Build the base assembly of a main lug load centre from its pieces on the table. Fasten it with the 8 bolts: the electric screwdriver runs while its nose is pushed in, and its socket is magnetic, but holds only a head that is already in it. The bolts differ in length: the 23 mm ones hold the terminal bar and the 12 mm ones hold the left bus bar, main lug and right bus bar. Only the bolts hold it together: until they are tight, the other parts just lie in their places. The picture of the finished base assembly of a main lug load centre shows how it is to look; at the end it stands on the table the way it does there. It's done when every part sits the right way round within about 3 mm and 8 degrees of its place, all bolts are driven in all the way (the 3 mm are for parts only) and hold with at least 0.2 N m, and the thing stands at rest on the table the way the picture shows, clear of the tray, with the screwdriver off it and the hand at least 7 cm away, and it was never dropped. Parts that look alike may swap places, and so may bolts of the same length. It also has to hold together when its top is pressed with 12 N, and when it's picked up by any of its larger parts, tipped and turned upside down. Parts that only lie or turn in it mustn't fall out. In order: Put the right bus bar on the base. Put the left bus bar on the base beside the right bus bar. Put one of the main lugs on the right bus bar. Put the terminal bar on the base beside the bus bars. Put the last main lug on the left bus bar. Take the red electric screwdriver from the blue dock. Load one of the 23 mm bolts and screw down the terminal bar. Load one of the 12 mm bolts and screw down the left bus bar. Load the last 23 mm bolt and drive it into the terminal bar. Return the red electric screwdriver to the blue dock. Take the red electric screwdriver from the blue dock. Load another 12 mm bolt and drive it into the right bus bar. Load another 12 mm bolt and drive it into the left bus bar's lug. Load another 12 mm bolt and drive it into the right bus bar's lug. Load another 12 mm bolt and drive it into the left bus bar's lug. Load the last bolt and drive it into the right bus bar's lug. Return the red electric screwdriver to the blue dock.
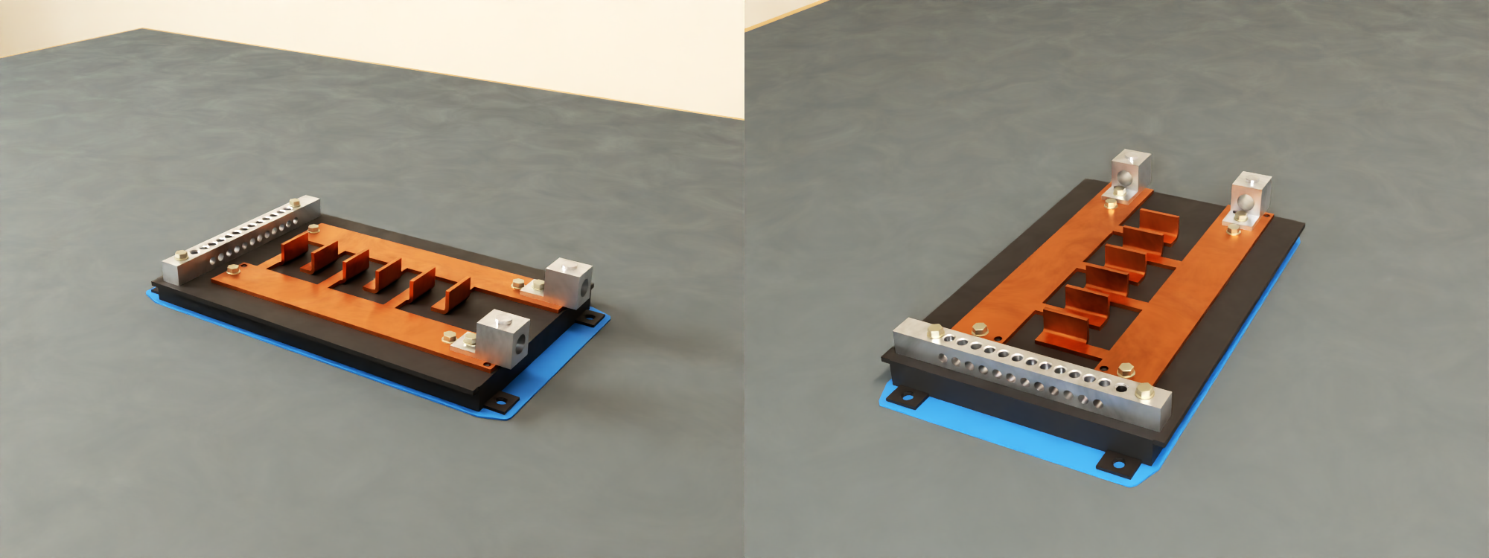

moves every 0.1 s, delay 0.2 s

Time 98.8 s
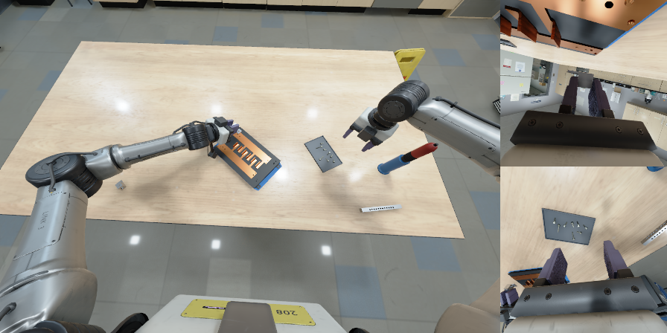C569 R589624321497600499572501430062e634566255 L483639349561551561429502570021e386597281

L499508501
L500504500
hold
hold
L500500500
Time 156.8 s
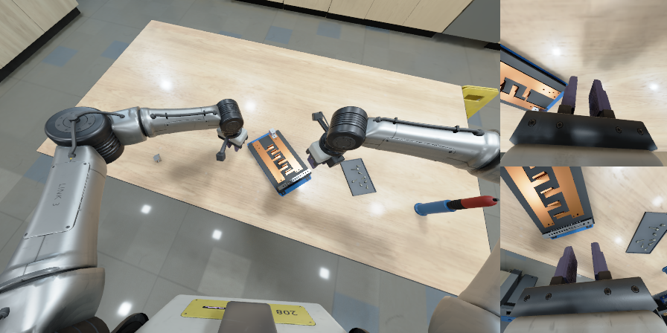C568 R555628307500600497592501539027e625563269 L485647332501600502415499552023e412580301

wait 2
L500500500500500500532
L495500500500497500500
L490500499500492501500
L480499498500486501500
L472499497501480502500
L462499495501473502500
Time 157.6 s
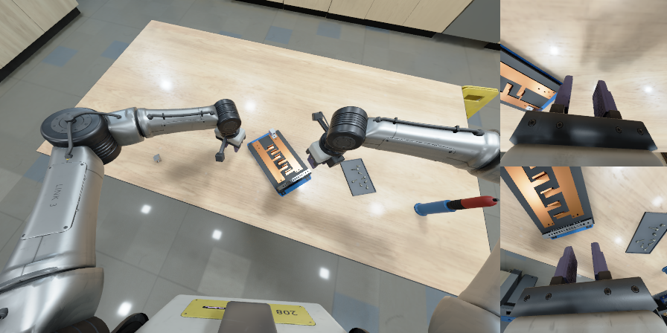C568 R555628307500600497592501539027e625563269 L483647331500600503411499545040e410580301

L456499494501469502500
L454500493501468503500
L455500493502468503500e467495482
L455499494502468503500
L456497494502468502500
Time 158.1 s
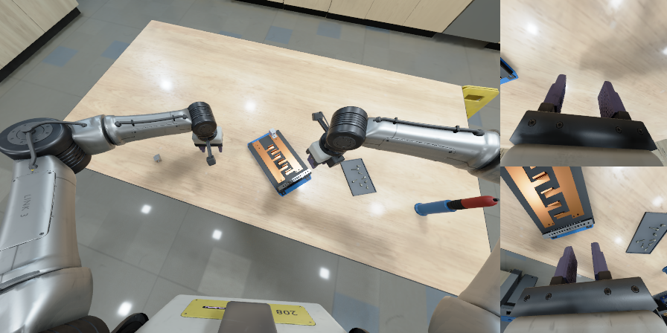C568 R555628307500600497592501539027e625563269 L461647329494600503400494494055e394580294

L455498494503467502500
L454498495503467503500
L454499495503468503500
L455499495504468502500e475495476
L456499495505468502500
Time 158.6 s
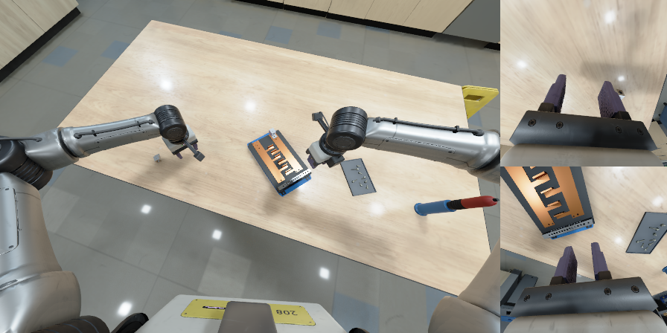C568 R555628307500600497592501539027e625563269 L437646327488599503422492438055e377578283

L457499495505468503500
L460499495504471502500
L465498496504476502500
L474498498503482502500
L483499499502488501500
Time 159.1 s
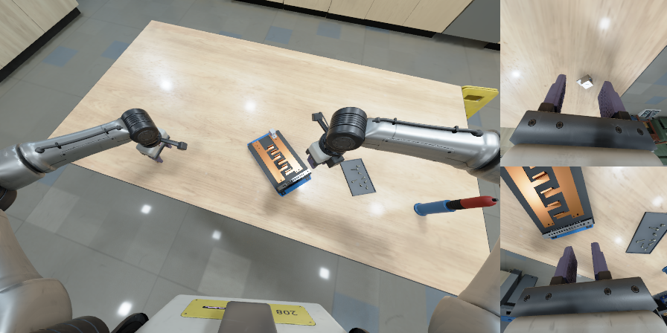C568 R555628307500600497592501539027e625563269 L416646325483599503464497407055e365577270

L492500499501494500500
hold
L500500500
hold
hold
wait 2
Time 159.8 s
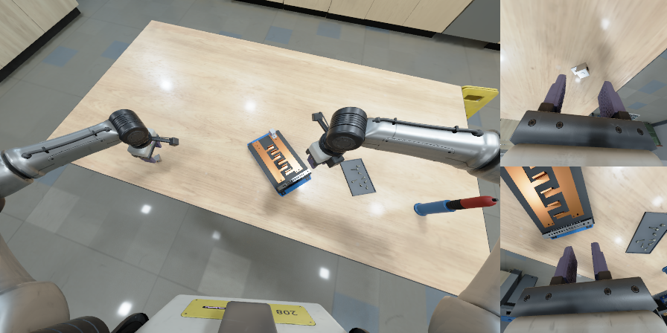C568 R555628307500600497592501539027e625563269 L407645324481598503483499402055e361576265

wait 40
L500500500500499500481
L500500500501496500500
L499501500501492499500
L498502500502485498500
L498503500503479498500
L498504500504473498500
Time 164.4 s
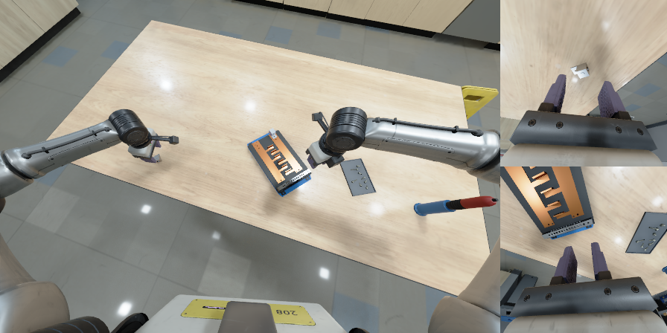C568 R555628307500600497592501539027e625563269 L407645324482598502491501400051e361577265

L498504501504469497500e499500499
L498504501504468497500
L497503502504468497500
L497503501504467497500
L498503501504467497500
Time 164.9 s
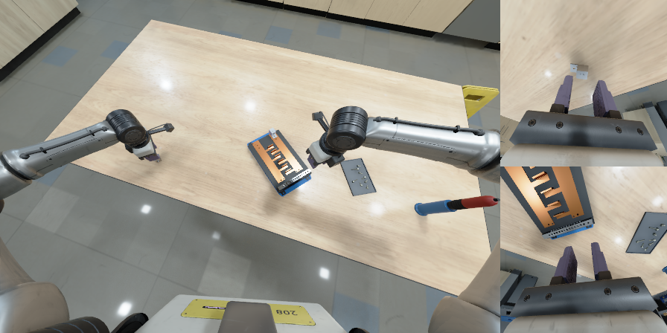C568 R555627307500600497592501539027e625563269 L405647324486599500543506410036e361577264

L498504501503467497500
L498504501502467496500
L498504501502467497500e499500498
L498504501502467497500
L498503501502467497500
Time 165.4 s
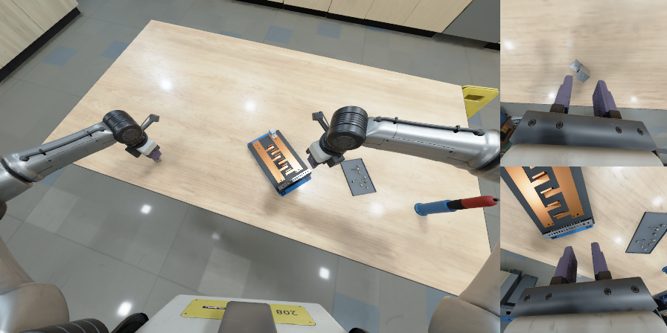C568 R555627307500600497592501539027e625563269 L403649325492600499587506452036e360579262

L497504501501467497500
L497504501501467497500
L497504501501468498500
L498503500500471498500
L498503500500475498500
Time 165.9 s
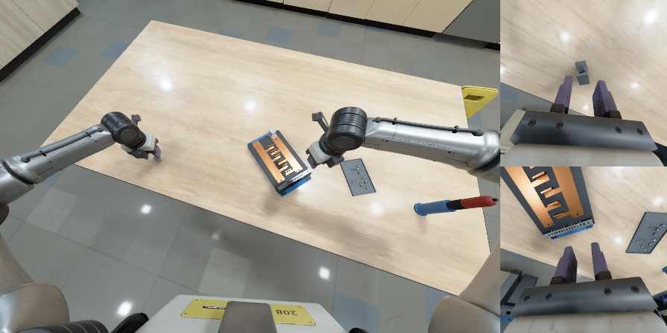C568 R555628307500600497592501539027e625563269 L402651325498600498600502505036e359581261

L499502500500482498500e499498500
L499501501500488499500
L499500501500494500500
L500500500
hold
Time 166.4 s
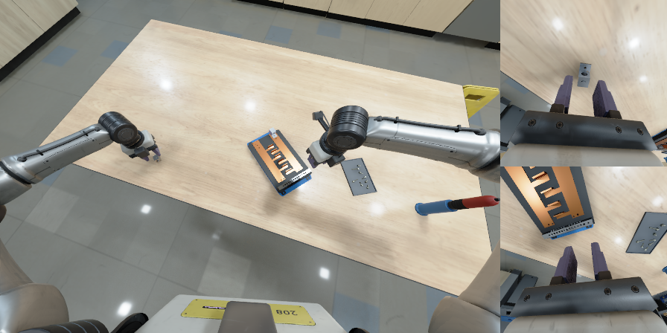C568 R555627307500600497592501539027e625563269 L402651324502600498590499544036e359580261

hold
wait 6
L500502500
L500504500
L500508500
L501512500500499500500
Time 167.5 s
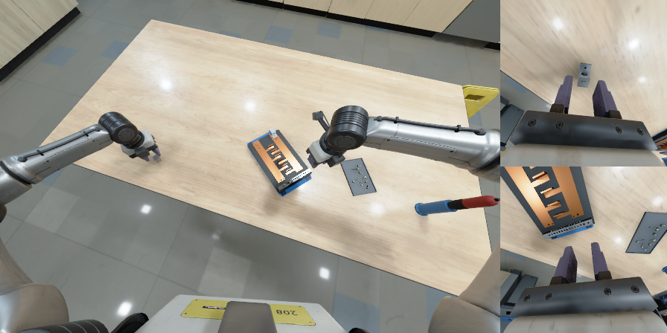C568 R555627307500600497592501539027e625563269 L402652324502600498589499546036e359580261

L501514500
L501514500
L500511500
L500508500
L500505500
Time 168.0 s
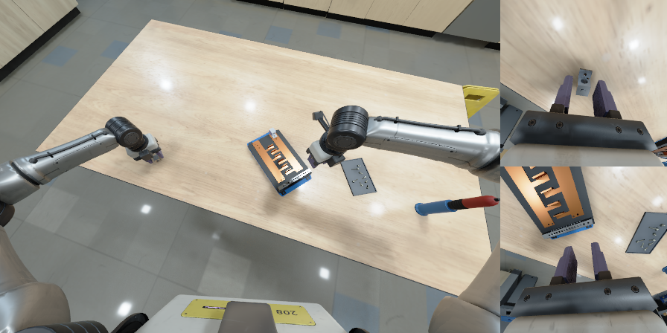C568 R555627307500600497592501539027e625563269 L402658324501600498589500546036e360583262

hold
hold
L500499500500500500464
hold
L500500500
hold
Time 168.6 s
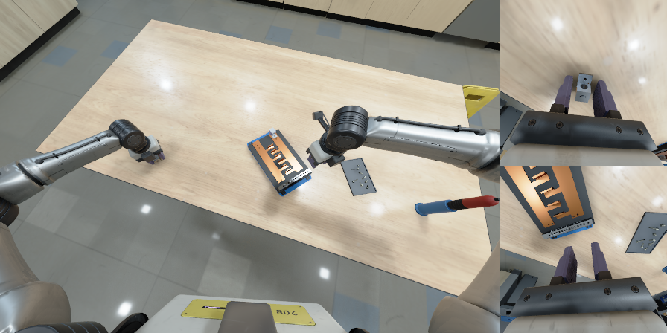C568 R555627307500600497592501539027e625563269 L402660324501600498589500546036e361584262

hold
hold
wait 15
L500499500
L500495500
L501490500
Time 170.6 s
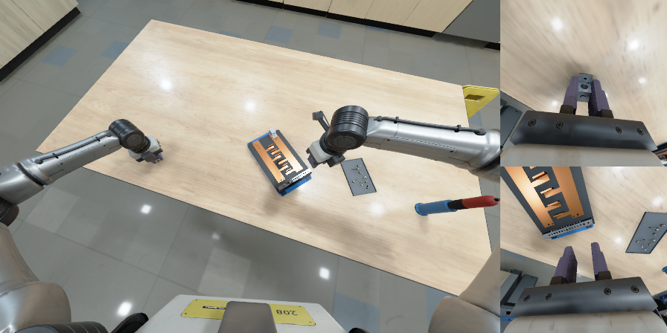C568 R555627307500600497592501539027e625563269 L402660324501600498589500546019e361584262

L502484500500501500500
L505480501500504500500
L511480502500509500500
L518483503500516500500
L527488504500523500500
